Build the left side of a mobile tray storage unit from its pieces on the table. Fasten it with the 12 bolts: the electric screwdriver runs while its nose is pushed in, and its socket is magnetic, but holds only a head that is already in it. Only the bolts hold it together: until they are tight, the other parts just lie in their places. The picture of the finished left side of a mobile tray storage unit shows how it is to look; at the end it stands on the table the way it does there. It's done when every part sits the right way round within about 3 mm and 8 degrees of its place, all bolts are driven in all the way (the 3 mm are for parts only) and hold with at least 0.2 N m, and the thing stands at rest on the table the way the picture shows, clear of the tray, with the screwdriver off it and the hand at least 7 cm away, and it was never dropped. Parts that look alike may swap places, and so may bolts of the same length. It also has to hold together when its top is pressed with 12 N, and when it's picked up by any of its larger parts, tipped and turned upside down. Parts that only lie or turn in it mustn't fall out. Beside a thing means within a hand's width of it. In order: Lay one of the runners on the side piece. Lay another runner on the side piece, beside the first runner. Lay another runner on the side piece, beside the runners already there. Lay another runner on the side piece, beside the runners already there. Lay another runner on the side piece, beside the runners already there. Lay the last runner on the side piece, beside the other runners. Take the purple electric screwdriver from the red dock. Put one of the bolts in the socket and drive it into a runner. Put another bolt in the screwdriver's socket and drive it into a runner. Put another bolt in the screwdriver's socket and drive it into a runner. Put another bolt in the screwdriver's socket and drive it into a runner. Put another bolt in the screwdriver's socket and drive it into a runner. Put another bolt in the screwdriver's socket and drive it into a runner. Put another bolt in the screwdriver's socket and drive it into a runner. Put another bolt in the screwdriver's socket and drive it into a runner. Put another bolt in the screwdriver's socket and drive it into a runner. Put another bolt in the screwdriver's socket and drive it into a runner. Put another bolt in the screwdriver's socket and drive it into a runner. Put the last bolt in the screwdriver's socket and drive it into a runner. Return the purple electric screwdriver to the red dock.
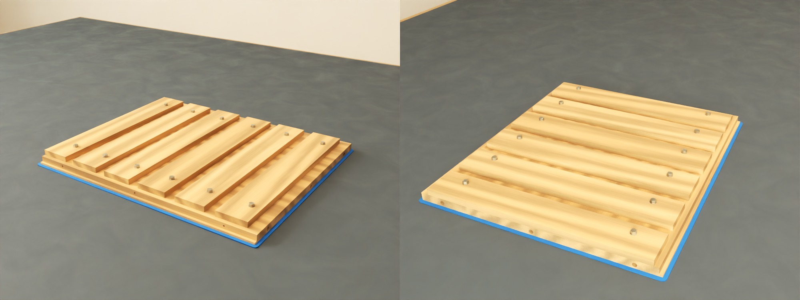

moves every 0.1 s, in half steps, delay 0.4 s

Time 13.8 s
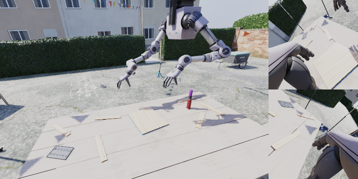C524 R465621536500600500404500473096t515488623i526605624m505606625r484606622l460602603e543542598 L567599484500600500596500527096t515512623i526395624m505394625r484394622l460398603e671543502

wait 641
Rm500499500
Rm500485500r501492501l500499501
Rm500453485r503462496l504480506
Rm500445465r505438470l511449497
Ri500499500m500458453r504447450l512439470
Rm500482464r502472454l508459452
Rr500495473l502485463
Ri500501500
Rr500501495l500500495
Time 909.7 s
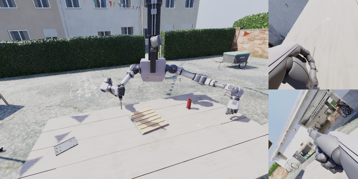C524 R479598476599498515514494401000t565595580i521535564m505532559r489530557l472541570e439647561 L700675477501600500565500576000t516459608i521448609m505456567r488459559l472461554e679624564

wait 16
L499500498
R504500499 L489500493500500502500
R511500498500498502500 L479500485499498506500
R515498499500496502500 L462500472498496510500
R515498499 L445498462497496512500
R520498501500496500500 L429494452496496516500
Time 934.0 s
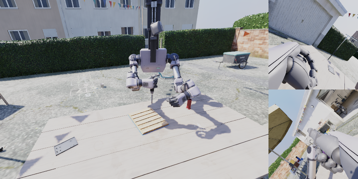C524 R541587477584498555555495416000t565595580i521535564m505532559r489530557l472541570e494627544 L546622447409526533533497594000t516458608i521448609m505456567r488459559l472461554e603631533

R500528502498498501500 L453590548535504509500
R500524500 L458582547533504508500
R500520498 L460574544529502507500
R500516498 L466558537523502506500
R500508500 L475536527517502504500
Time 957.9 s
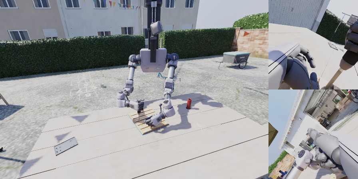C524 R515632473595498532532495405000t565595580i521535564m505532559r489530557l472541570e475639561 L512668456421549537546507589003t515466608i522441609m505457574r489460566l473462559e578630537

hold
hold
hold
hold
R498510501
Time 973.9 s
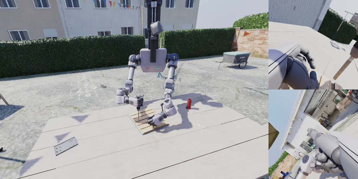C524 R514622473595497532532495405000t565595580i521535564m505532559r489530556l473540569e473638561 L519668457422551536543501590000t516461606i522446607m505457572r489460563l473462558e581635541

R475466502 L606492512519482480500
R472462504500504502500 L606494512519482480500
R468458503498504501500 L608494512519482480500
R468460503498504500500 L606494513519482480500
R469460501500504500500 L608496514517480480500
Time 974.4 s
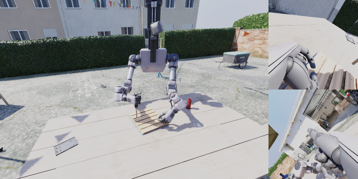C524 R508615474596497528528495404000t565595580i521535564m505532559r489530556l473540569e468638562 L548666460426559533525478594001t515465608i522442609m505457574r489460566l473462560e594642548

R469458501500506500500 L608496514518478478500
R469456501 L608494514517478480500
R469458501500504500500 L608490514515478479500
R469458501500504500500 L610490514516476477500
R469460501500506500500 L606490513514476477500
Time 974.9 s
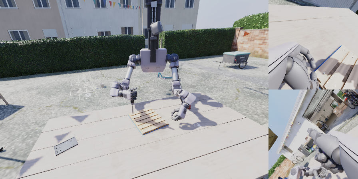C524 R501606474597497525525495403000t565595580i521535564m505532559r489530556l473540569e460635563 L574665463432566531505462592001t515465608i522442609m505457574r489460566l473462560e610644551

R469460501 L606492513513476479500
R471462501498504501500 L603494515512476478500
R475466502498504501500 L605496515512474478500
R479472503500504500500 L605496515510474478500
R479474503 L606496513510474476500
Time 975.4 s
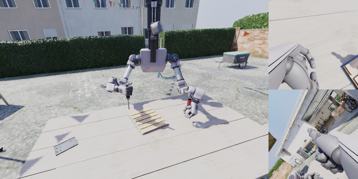C524 R493595474598497520520495402000t565595580i521535564m505532559r489530556l473540569e452631564 L602663466439575526477452585001t515465608i522442609m505457574r489460566l473462560e627641553

R481472503500502500500 L606494513508472475500
R483478502 L602494511506474477500
R489486502500502502500 L602492511506474477500
R492490500500502500500 L604492513504472474500
R492490498 L603492515504472474500
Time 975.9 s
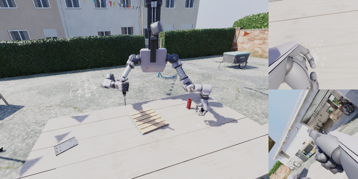C524 R486587475598497518517495402000t565595580i521535564m505532559r489530556l473540569e446627564 L630662469450584520448452571001t515465608i522442609m505457574r489460566l473462560e642636556

R494494499 L605494515502474474500
R498496500500500502500 L605494515500474475500
L607494518498474475500
L605496517498474473500
L603496515496474472500
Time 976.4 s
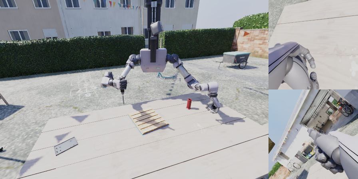C524 R484584475599497516516494401000t565595580i521535564m505532559r489530556l473540569e444625565 L658661472465593513423464553001t515465608i522442609m505457574r489460566l473462560e653630559

L600496514494474474500
L591494514494478476500
L579496513495480478500
L557498510496486483500
L534500504497492489500
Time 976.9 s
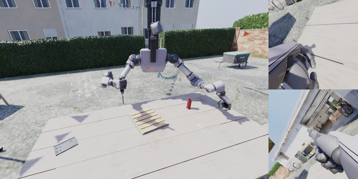C524 R483583475599497516516494401000t565595580i521535564m505532559r489530556l473540569e444625565 L689659475487599504406487532001t515465608i522442609m505457574r489460566l473462560e661624562

L516500502
L506500501500498498500
hold
hold
hold
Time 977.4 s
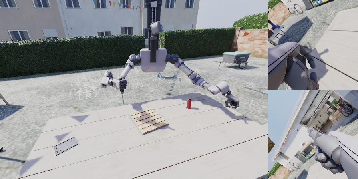C524 R484584475599497516516494401000t565595580i521535564m505532559r489530556l473540569e444625565 L703659477499600499402500521001t515465608i522442609m505457574r489460566l473462560e663622563

B500500499
B503501492
B508503479
B514504463
L498498493 B519505449
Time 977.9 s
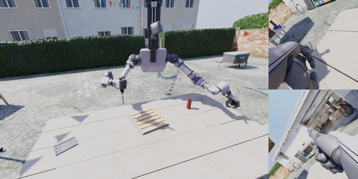C524 R483584476599497516516494401000t565595580i521535564m505532559r489530556l473540569e444625565 L703659477500600500402500521001t515465608i522442609m505457574r489460566l473462560e663623563

B524507439
B527508431
B529508425
B528507424
B527507427
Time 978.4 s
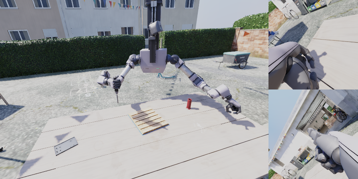C524 R466583478600497502502494400000t565595580i521535564m505532559r489530556l473540569e439625572 L684659449500600500406500534001t515465608i522442609m505457574r489460566l473462560e656623540

B525507434
B521506445
B517505457
B511503471
B505502485
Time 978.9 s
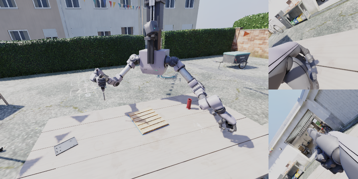C524 R433583490596497474473494404000t565595580i521535564m505532559r489530556l473540569e434625587 L634659401500600500420500559001t515465608i522442609m505457574r489460566l473462560e634623499

B503502490
B505505483
B509509467
B514514451
B518517438
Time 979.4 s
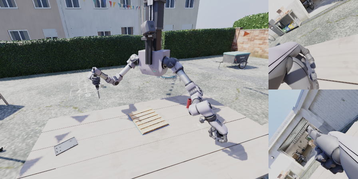C524 R425584495594497466466494406000t565595580i521535564m505532559r489530556l473540569e433625593 L618659391500600500424500566001t515465608i522442609m505457574r489460566l473462560e624623486

B521520430
B522521425
B522520426
B521519428
B520518432
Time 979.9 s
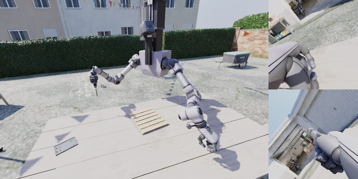C524 R411584510585497448447494415000t565595580i521535564m505532559r489530556l473540569e438625603 L578659368500600500440500580001t515465608i522442609m505457574r489460566l473462560e606623463

B517516440
B514513453
B509509468
B504504485
B501503491
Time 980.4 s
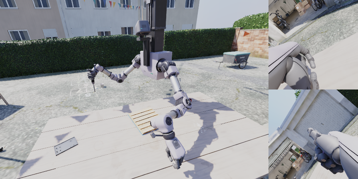C524 R399583529571497430430494429000t565595580i521535564m505532559r489530556l473540569e447625615 L531659354500600500459500591001t515465608i522442609m505457574r489460566l473462560e576623438

B502506484
B504512469
B506518453
B508523441
B509526432
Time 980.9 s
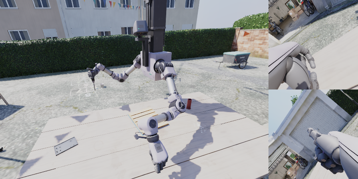C524 R397584538565497424424495435000t565595580i521535564m505532559r489530556l473540569e451625618 L513659351500600500467500594001t515465608i522442609m505457574r489460566l473462560e566623431

B510528427
B510529424
B510528426
B509525434
B508522442
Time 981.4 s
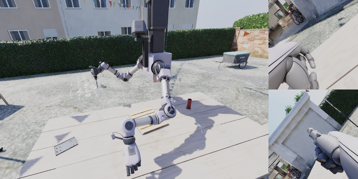C524 R397584559546497411411494455000t565595580i521535564m505532559r489530556l473540569e467625624 L467659351500600500490500599001t515465608i522442609m505457574r489460566l473462560e540623417

B506518454
B504512468
B502506484
B500503491
B498506484
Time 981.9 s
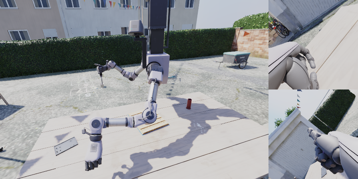C524 R402583577526497403404494474000t565595580i521535564m505532559r489530556l473540569e486625626 L426659359500600500511500599001t515465608i522442609m505457574r489460566l473462560e509623409

B497512468
B496519453
B496524440
B496528431
B496529426
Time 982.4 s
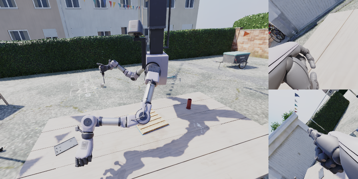C524 R406584583520497402402494480000t565595580i521535564m505532559r489530556l473540569e493625626 L417659363500600500517500599001t515465608i522442609m505457574r489460566l473462560e501623408

B496530423
B496528427
B496526432
B496522443
B497518455
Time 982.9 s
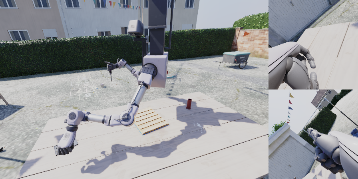C524 R424584600496497400400494505000t565595580i521535564m505532559r489530556l473540569e520625621 L382659384500600500540500592001t515465608i522442609m505457574r489460566l473462560e474623407

B498513468
B499507483
hold
hold
hold
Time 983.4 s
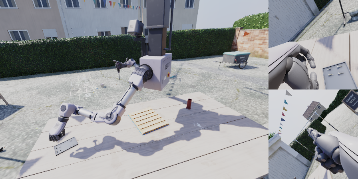C524 R441584610476497403403494524000t565595580i521535564m505532559r489530556l473540569e539625613 L358659407500600500557500582001t515465608i522442609m505457574r489460566l473462560e453623412

hold
hold
hold
hold
hold
hold
